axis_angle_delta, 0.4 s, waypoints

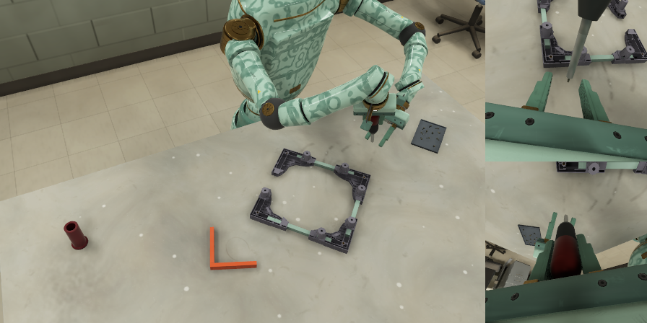R 568 -96 242, -9 41 -91, -77 -60 -19, 32. L 556 -21 100, 13 -78 -61, -99 -17 1, 41. Base. Camera 1022 -974 1086, -51 42 -75, 63 77 0

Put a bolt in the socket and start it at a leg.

right position: 0.0 0.0 0.1; rotation: 0.88 -0.40 -0.27 0.1; gripper: 0.0
left position: -0.1 0.1 0.0; gripper: 4.6
